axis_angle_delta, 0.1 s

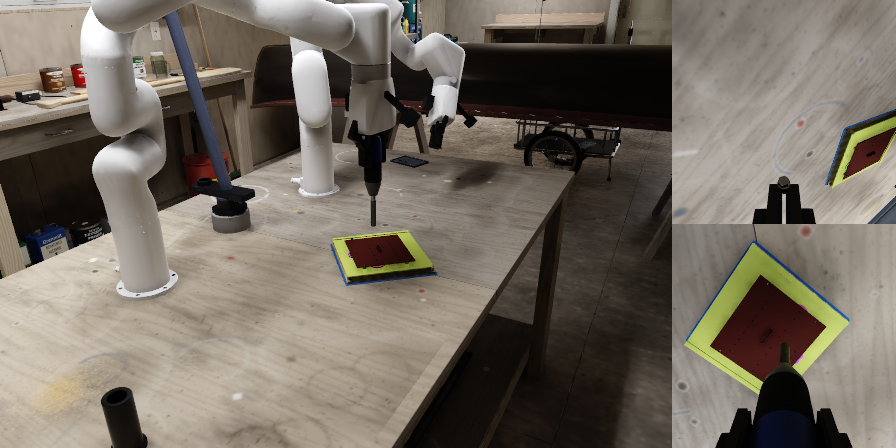R 440 -19 258, 0 1 -100, -17 -98 -1, 36. L 390 451 170, 8 -58 -81, 64 -59 49, 2. Camera 950 -951 555, -50 77 -39, 85 53 -4

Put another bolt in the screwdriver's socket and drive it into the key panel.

right position: 0.0 0.0 0.1; gripper: 2.0
left position: 1.0 -3.0 -0.1; rotation: -0.17 -0.60 -0.78 16.0; gripper: 0.0
